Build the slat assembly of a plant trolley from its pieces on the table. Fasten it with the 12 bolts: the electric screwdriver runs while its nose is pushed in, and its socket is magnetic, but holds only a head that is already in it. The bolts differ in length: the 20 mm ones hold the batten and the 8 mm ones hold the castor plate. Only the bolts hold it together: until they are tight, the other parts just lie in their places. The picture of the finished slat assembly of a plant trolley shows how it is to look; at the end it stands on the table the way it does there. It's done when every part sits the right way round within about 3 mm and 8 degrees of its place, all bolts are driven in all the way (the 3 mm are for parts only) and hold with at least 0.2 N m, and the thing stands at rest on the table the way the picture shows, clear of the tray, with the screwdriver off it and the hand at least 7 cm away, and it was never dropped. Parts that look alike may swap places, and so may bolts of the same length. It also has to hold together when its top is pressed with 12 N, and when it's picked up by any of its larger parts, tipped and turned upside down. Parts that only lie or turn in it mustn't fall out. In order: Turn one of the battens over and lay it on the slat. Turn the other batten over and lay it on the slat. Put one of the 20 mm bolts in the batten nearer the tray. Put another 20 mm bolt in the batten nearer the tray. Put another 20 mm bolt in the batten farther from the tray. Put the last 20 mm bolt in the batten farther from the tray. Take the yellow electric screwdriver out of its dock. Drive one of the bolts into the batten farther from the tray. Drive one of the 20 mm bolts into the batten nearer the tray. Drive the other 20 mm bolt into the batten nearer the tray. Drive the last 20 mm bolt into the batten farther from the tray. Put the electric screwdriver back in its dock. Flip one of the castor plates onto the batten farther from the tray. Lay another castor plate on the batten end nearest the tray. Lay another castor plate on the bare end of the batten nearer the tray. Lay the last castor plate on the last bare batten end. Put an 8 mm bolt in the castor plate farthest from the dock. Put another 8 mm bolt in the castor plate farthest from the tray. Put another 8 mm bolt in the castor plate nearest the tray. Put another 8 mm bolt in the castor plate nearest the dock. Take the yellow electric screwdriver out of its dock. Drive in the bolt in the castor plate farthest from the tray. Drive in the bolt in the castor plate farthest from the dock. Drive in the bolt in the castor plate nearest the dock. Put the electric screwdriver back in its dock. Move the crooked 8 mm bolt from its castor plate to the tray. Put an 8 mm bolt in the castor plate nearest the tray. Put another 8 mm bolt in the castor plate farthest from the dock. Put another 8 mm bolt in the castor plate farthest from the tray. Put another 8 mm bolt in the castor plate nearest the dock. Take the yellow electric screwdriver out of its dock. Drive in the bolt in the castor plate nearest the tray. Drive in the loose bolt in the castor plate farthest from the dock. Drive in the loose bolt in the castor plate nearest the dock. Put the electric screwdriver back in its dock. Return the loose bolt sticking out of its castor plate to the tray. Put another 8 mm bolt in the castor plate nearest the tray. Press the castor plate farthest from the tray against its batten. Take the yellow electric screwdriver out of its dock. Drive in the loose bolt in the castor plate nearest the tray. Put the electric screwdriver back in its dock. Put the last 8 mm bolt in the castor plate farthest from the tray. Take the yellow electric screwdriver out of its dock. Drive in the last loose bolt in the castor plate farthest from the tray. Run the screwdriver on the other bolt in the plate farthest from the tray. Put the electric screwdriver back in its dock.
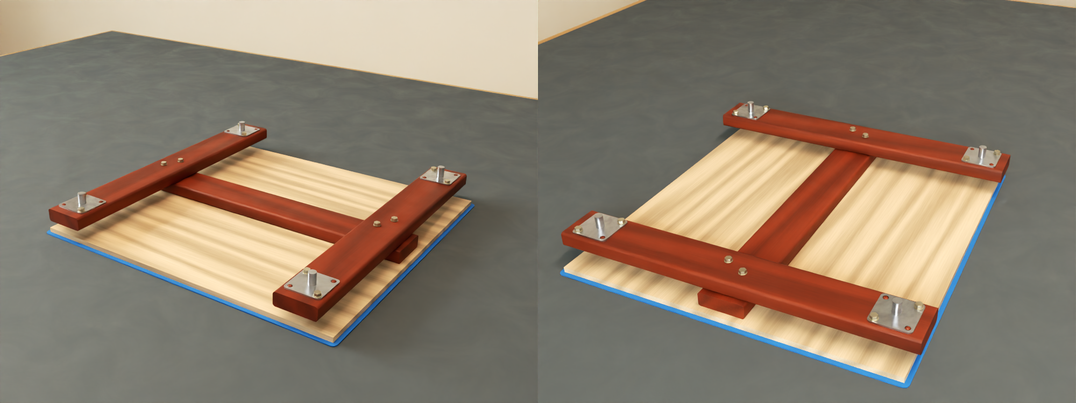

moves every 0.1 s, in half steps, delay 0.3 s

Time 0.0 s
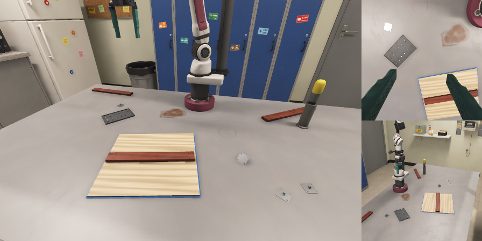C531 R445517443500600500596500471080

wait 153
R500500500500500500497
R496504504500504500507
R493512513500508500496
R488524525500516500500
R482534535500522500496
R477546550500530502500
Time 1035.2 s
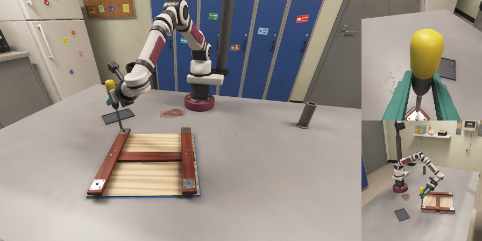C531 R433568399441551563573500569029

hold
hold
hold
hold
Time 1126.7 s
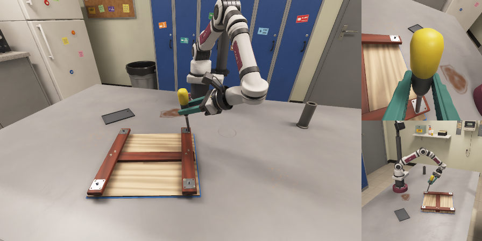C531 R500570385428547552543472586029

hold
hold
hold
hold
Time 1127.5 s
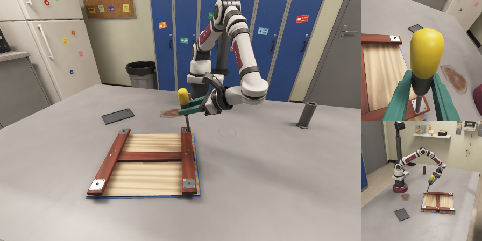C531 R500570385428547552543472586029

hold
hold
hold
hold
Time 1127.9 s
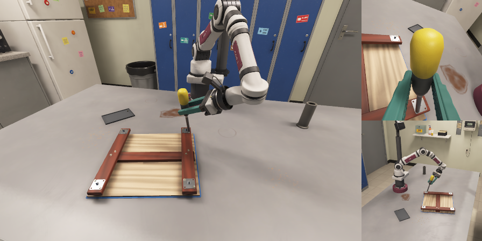C531 R500570385428547552543472586029

hold
hold
hold
hold
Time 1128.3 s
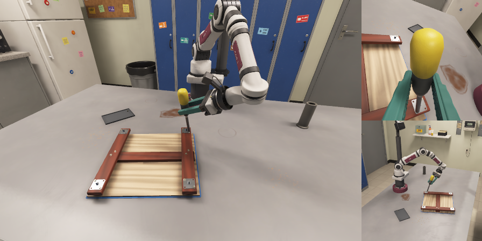C531 R500570384428547552543472586029

hold
hold
hold
hold
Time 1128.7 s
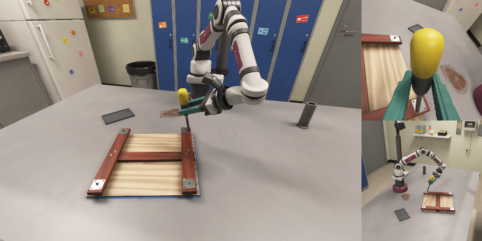C531 R500570384428547552543472586029

hold
hold
hold
hold
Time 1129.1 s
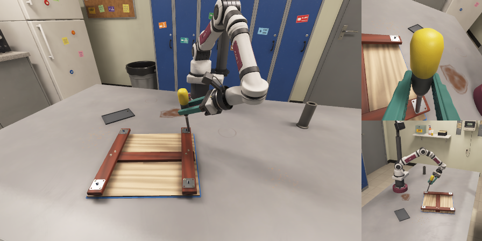C531 R500570384428547552543472586029

hold
hold
hold
hold
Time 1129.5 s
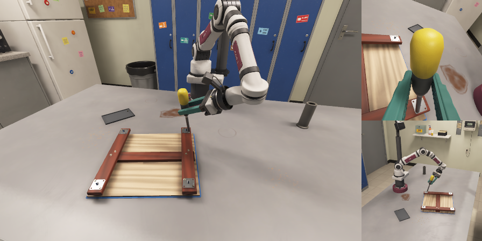C531 R500570384428547552543472586029

hold
hold
hold
hold
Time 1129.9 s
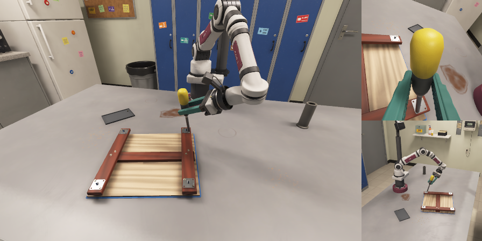C531 R500570384428547552543472586029

hold
hold
hold
hold
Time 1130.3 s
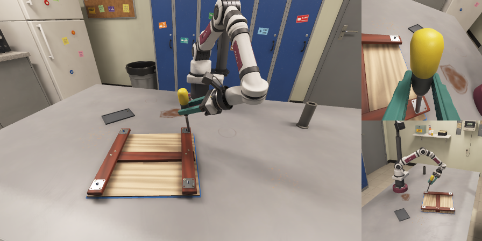C531 R500570384428547552543472586029

hold
hold
hold
hold
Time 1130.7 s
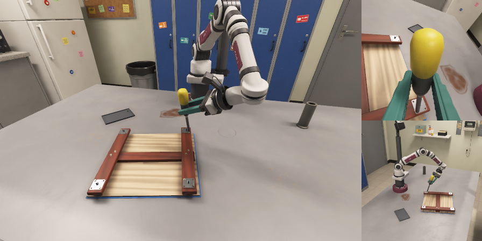C531 R500570384428547552543472586029

hold
hold
hold
hold
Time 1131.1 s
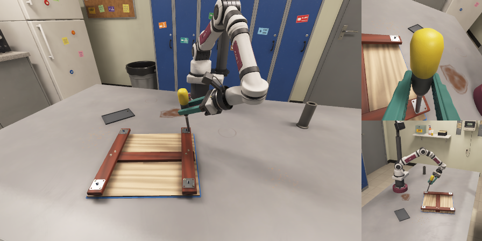C531 R500570384428547552543472586029

R500502500
hold
R500500502
R502500502496500500500
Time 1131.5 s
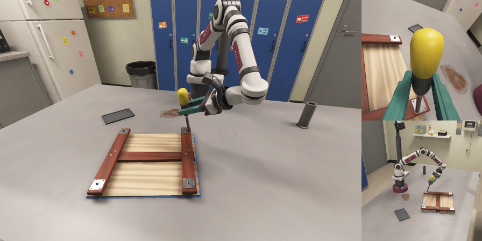C531 R500570385428547552543472586029

hold
R502502502
R500502502496502500500
R500500504
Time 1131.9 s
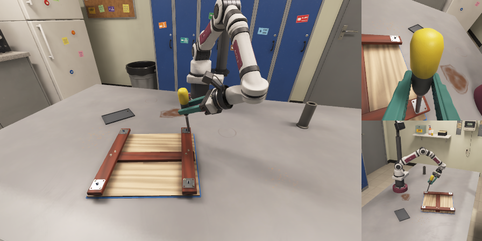C531 R500570385428547551543473586029

R500500502496500500500
R502502502496500502500
R502502504494500502500
hold
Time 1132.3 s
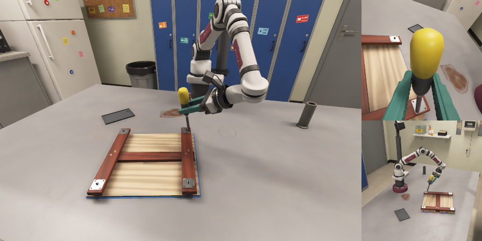C531 R500570385428547550544475586029

R500500504494500502500
R502500504
R502500504496500502500
R502502504496500502500
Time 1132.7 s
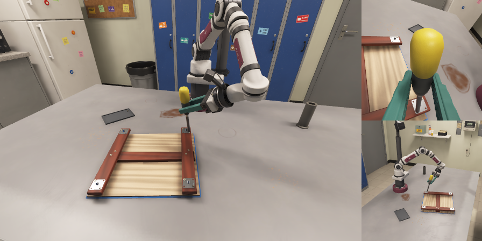C531 R500570386427548549544477587029

R502500502496500500500
R502500502496502500500
R502500504494502500500
R502500504494500500500
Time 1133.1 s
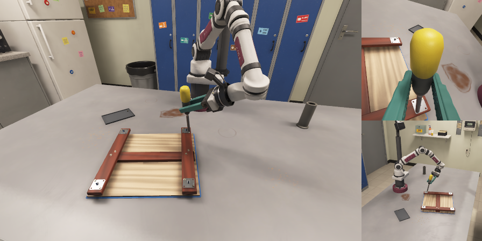C531 R501569387426548548544480588029

R504502504494500500500
R504502504
R502502504496500500500
R502502506496500500500
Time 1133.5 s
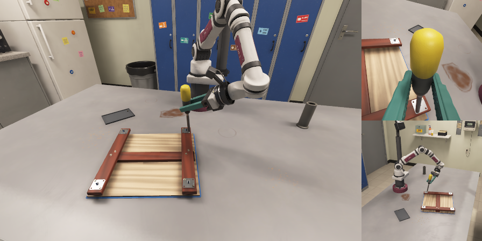C531 R501569387426548546544483588029

R502500504496500500500
R502500504496502500500
R502502506496502500500
R502502504496500500500
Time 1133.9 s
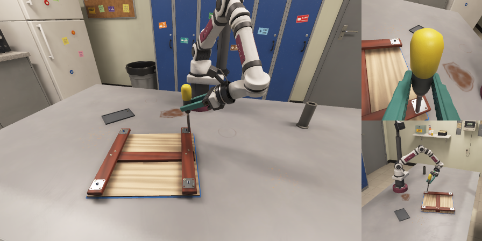C531 R501569388425548545544485589029

R502502504496500500500
R502502504496500500500
R502502504496500500500
R502502504496502500500
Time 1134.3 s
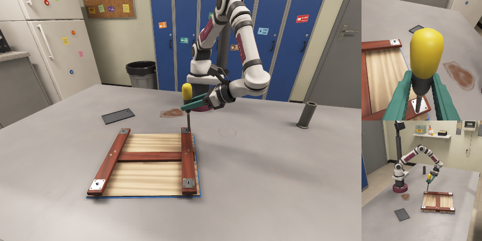C531 R502569389424548544544488589029

R502502504496502500500
R502502504496500502500
R502502504496500502500
R500502504496500500500
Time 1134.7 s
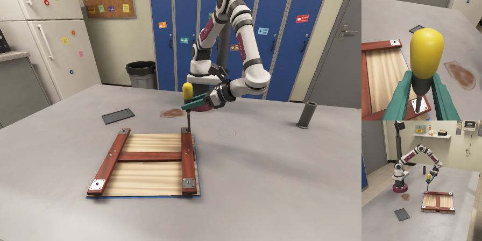C531 R502569390424549543545491589029

R500502504496500500500
R502502504496500502500
R502502504496502502500
R500502504496502500500
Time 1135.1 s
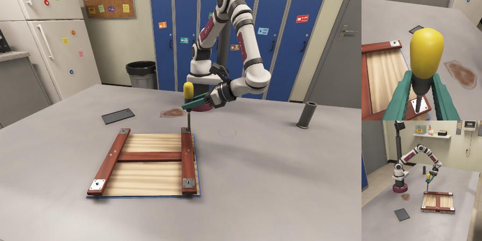C531 R503569391423549541544494589029

R500502504496500500500
R500500504496500500500
R500500504496500500500
R502502504496500502500
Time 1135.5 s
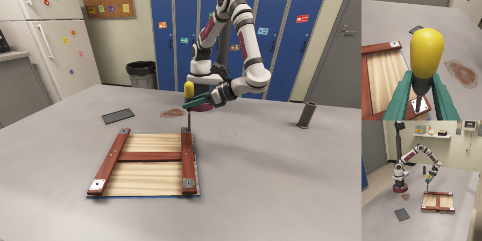C531 R503569391423549541545497589029

R502502504
R500502502498500500500
hold
hold
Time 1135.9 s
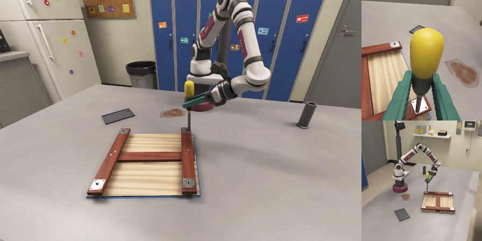C531 R503569392422549539545500589029

hold
hold
hold
hold
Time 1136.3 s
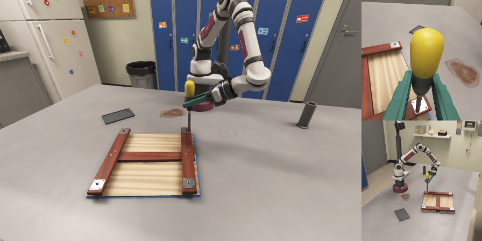C531 R503569392422549539545500589029

hold
hold
hold
hold
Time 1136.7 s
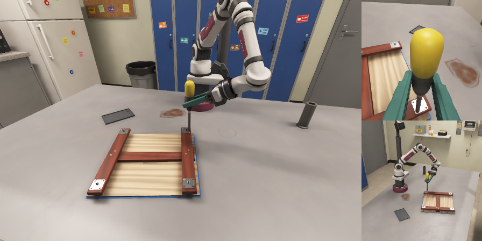C531 R503569392422549539545500589029

hold
hold
hold
hold
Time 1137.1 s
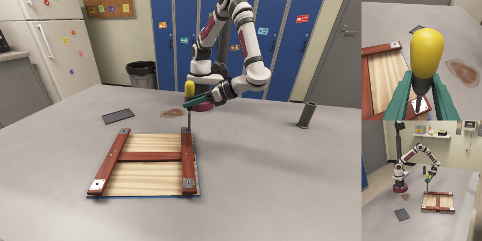C531 R503569392422549539545500589029

hold
hold
hold
hold
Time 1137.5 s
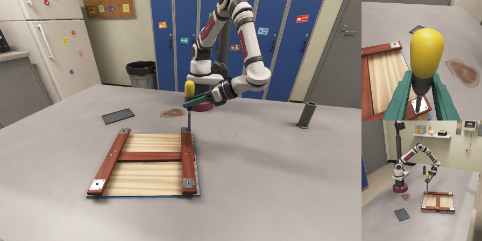C531 R503569392422549539545500589029

hold
hold
hold
hold
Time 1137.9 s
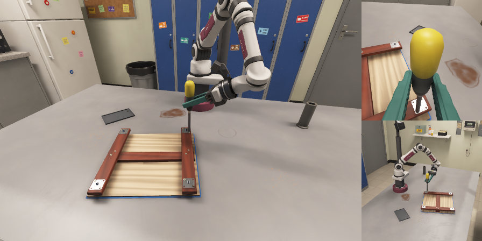C531 R503569392422549539545500589029

hold
hold
hold
hold
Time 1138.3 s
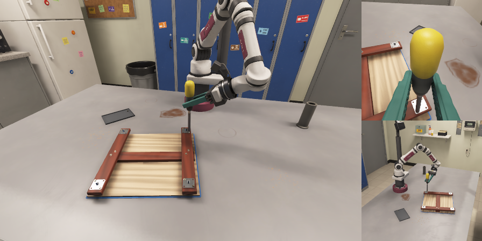C531 R503569392422549539545500589029

hold
hold
hold
hold
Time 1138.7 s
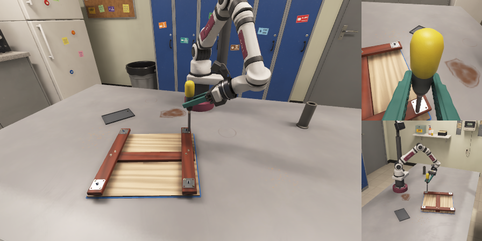C531 R503569392422549539545500589029

hold
hold
hold
hold
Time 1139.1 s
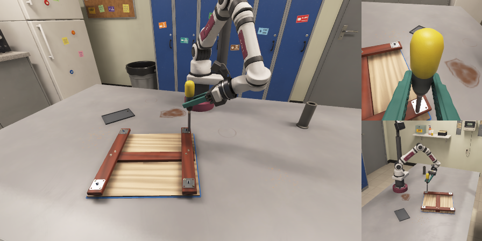C531 R503569392422549539545500589029

hold
hold
hold
hold
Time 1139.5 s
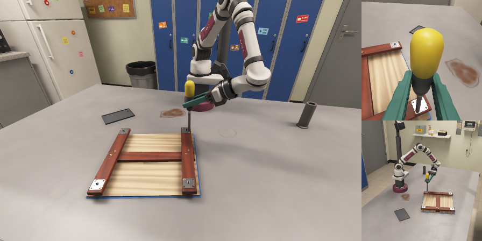C531 R503569392422549539545500589029

hold
hold
hold
hold
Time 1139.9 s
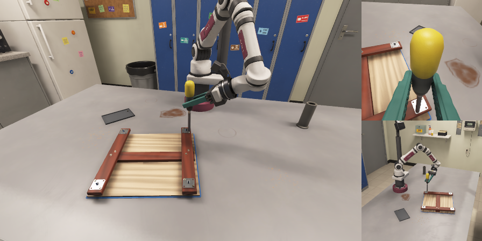C531 R503569392422549539545500589029

hold
hold
hold
hold
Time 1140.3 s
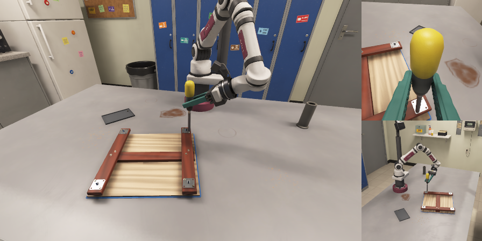C531 R503569392422549539545500589029

hold
hold
hold
hold
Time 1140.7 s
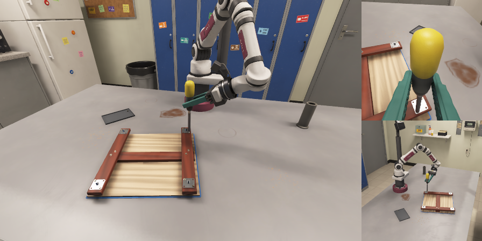C531 R503569392422549539545500589029

hold
hold
hold
hold
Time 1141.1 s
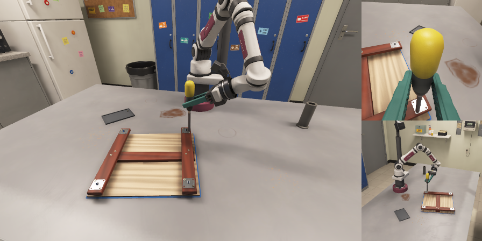C531 R503569392422549539545500589029

hold
hold
hold
hold
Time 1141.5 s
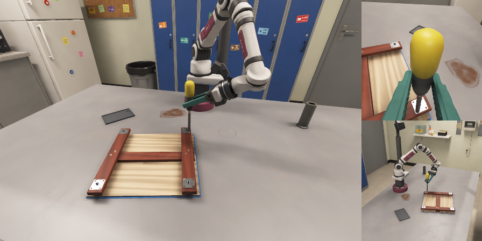C531 R503569392422549539545500589029

hold
hold
R498506500
R500508502
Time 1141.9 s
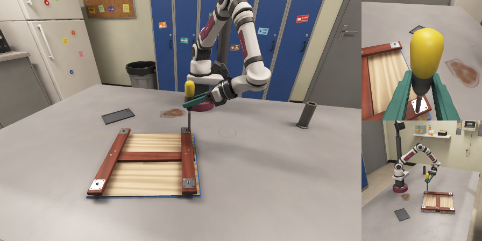C531 R503569392422549539545500589029

R500508500
R500506500
R500506500
hold
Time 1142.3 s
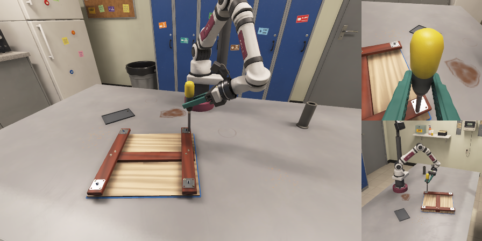C531 R503569393422549539545501589029

hold
R500500500
R498498500
R498498500
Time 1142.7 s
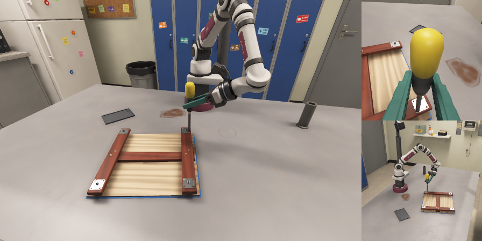C531 R504570392422549539545501589029

hold
R500500500
hold
hold
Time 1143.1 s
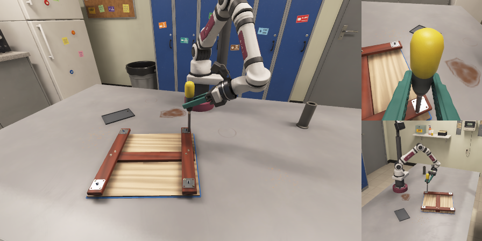C531 R503569392422549539545500589029

hold
hold
hold
hold
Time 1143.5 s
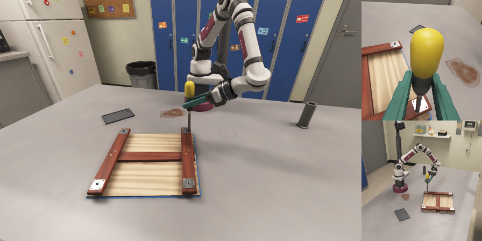C531 R503569392422549539545500589029

hold
hold
hold
hold
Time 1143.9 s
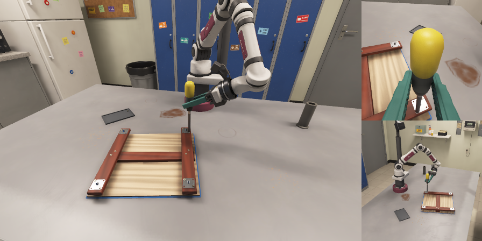C531 R503569392422549539545500589029

hold
hold
hold
hold
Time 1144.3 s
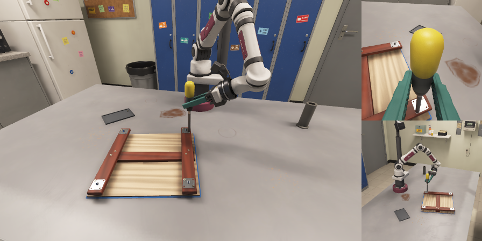C531 R503569392422549539545500589029

hold
hold
hold
hold
